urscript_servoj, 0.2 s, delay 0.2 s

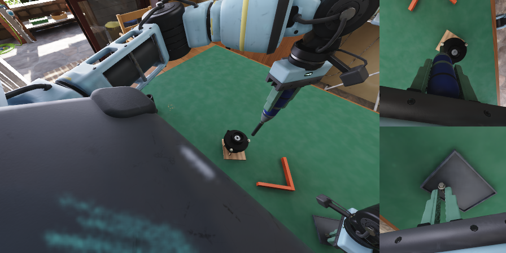R joints 84 50 -84 109 -121 94 -30, 439 -301 21, -1 -26 -96, 100 -1 -1, 10. L joints 119 21 -79 88 -84 100 -52, 514 68 292, -3 -5 -100, -87 49 0, 37. Torso joints 428. Head 45 55. Camera 154 51 567, 41 41 -82, 71 -71 0
servoj([1.4656, 0.8775, -1.4586, 1.8941, -2.1198, 1.6390, -0.5245]) # right
rq_move(232) # right
servoj([2.0704, 0.3678, -1.3852, 1.5310, -1.4574, 1.7523, -0.9018]) # left
rq_move(170) # left
set_torso([0.428])
set_head([0.7841, 0.9590])

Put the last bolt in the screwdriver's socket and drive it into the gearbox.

servoj([1.4620, 0.8756, -1.4605, 1.8895, -2.1245, 1.6335, -0.5253]) # right
servoj([2.0719, 0.3676, -1.3843, 1.5308, -1.4563, 1.7539, -0.9013]) # left
rq_move(193) # left
